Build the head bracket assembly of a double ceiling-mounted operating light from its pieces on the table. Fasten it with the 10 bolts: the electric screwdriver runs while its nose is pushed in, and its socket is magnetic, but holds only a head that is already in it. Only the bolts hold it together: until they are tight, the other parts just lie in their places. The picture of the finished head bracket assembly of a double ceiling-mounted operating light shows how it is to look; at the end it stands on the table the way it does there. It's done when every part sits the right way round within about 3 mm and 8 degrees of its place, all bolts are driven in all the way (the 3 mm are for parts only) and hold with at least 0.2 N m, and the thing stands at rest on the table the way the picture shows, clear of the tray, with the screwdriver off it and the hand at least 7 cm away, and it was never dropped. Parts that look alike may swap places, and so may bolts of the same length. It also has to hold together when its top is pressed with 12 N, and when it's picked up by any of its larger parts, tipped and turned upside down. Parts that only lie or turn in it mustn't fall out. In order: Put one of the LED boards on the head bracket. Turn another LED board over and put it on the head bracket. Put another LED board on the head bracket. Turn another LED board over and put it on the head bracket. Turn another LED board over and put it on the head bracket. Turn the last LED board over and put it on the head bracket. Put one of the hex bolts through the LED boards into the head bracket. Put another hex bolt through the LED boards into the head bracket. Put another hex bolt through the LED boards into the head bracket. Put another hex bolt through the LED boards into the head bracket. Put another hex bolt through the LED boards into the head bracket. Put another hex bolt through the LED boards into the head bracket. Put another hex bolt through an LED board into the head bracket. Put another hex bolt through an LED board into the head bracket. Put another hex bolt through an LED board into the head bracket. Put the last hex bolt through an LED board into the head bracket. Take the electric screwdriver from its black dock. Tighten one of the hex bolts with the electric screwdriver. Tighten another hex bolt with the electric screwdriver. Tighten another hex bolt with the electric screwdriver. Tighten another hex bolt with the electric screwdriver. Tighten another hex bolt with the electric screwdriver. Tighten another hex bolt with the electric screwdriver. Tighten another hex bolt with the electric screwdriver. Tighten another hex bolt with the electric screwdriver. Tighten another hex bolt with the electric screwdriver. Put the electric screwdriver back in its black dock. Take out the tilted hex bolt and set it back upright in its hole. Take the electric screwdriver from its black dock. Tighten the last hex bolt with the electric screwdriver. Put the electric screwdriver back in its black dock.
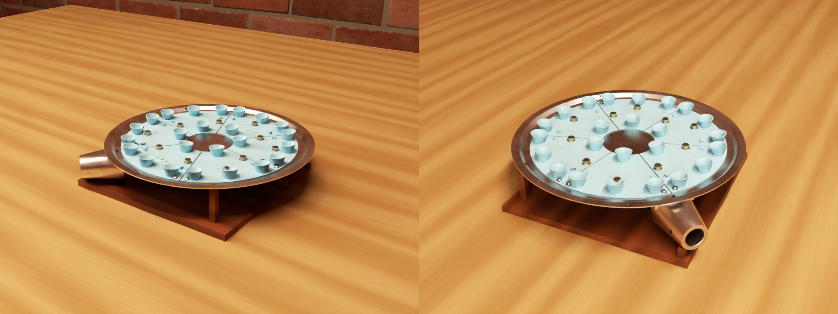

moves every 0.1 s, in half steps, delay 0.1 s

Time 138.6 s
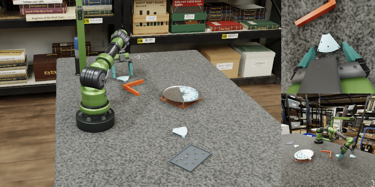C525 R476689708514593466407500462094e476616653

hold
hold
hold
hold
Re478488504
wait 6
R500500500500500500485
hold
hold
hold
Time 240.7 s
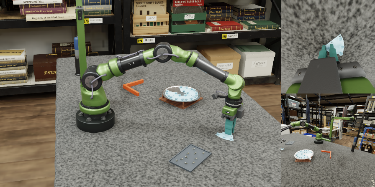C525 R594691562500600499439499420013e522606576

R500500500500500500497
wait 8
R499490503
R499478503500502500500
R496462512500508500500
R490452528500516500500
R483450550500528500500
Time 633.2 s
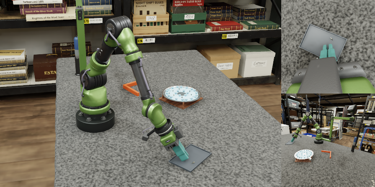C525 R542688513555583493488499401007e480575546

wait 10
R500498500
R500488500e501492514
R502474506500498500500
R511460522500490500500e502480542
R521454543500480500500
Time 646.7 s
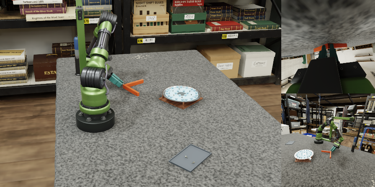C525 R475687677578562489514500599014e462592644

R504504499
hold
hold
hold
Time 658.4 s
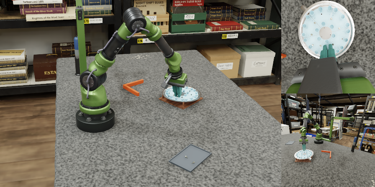C525 R546679629518592533588500453006e494573570

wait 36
R500502500
R500504500
R500506500
R498506501
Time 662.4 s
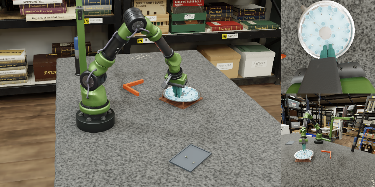C525 R547679629519592534588499453006e494574570

R498504501
R500502500
R502502499
R500502500
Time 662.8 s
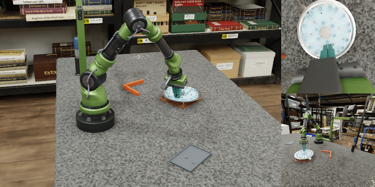C525 R546680629518592533588500453006e495574570

R500502500
hold
hold
hold
hold
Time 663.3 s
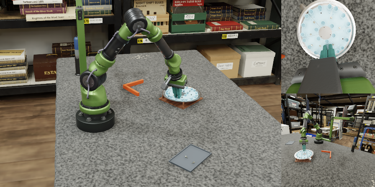C525 R546680629519592533588499453006e495574570

Re496496512
hold
hold
hold
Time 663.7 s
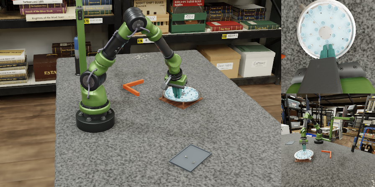C525 R546680629518592533588500453006e494573572

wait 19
R500500500
R500500500500500500506
hold
hold
hold
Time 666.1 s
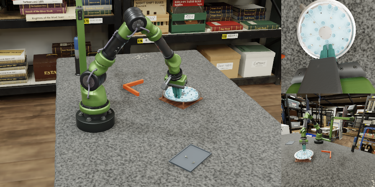C525 R546680629519592533588499453010e494573572

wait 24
R500498500
R500490500
R501478497
R506462489500502500500
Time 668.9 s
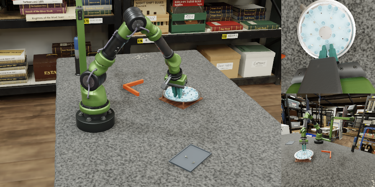C525 R546680629519592533588499453012e494573571

R511450478500504500500
R520450453502508499500
R530456428504512499500
R534468411505514496500
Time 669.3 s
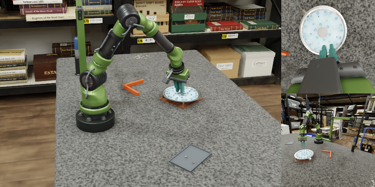C525 R549670623520592533586499450012e487570568

R533480403505514496500
R529490398504516499500e478496477
R526498397504516499500e482496492
R524502398503514497500e488498492
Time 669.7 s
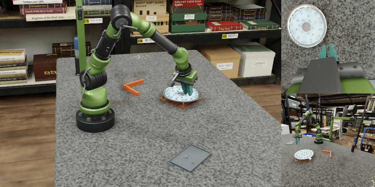C525 R556665603526591534580499440012e481569560

R520504398503514497500e492500490
R516506399503516497500e497502493
R515506402503516497500e499502492
R508504402503514497500e501504491
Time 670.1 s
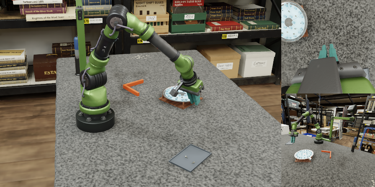C525 R560666580532589533573500432012e479569558

R503504398503514497500e501504491
R500506397503514497500e505506491
R496508398503514497500e509508490
R492510398501514497500e510508487
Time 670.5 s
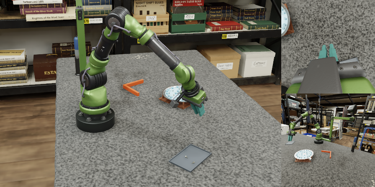C525 R561667558537587532565500424012e480570556

R487512397500514496500e512512487
R482514400502514495500e514514486
R478518401503514497500e517516483
R474526403503514497500e523522476
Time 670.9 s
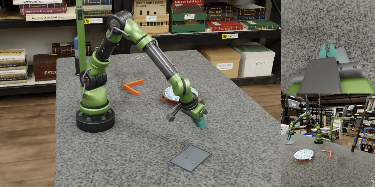C525 R559669536543585529557499418012e482572553

R473534405501514497500e526528474
R475542415501512497500e533532474
R478548433501510497500e531536475
R486546458501506497500
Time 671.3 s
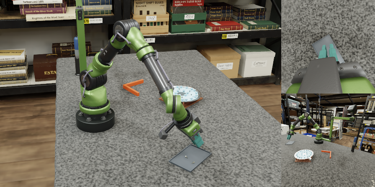C525 R553676516548584526548500412012e488578547

R494538479499504498500e516522485
R497522493
hold
R500500500
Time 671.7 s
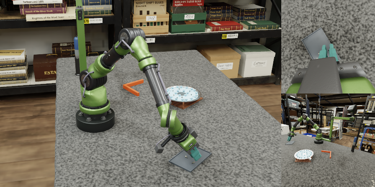C525 R551684510550583525546499411012e492584543

hold
hold
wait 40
R500506500500496500500
R501512502500490500500
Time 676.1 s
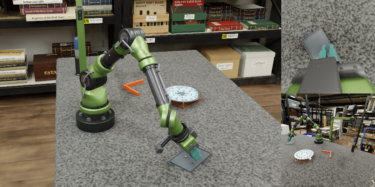C525 R551684510550583525546499411012e492584544

R501512502500492500500
R500512500
R500512500
R500510500
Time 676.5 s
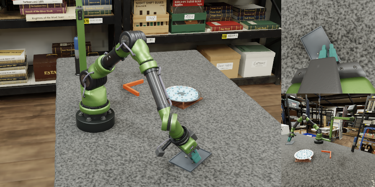C525 R551687510549583527550499413012e493585542

R500506500
hold
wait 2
Re490498491
hold
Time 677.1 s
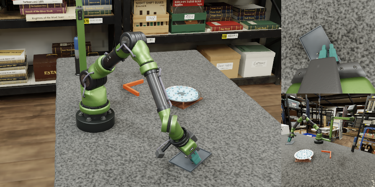C525 R551688510549583527550499413012e493586541

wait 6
R500500500500500500497
hold
R500500500500500500507
hold
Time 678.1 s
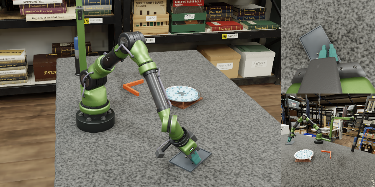C525 R551688510549583527550499413012e492586540

R500500500500500500507
R500500500500500500507
hold
hold
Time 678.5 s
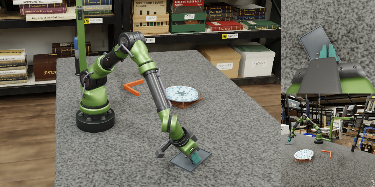C525 R551688510549583527550499413007e492586540

R500500500500500500507
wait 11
R500490500
R499478503e501490514
R507464517500494500500
R517456536500486500500e505478535
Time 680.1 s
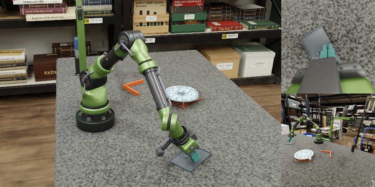C525 R551686510549583527550499413007e492585542

R524456561500478500500
R529462583500472500500
R528470597500468500500
R523478601501466502500
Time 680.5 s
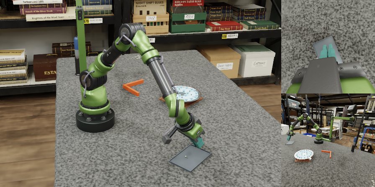C525 R556677523544583534562499422007e492580550

R520482604503466501500
R516482606502466499500
R513486604500466500500
R511488603500466500500
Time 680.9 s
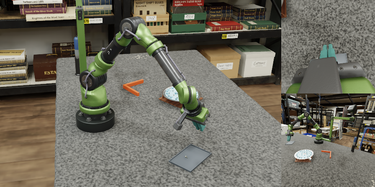C525 R560672545534583544580500440007e492576557

R506490603500466500500
R500492603500466500500
R494494604500466500500
R487494604502466499500
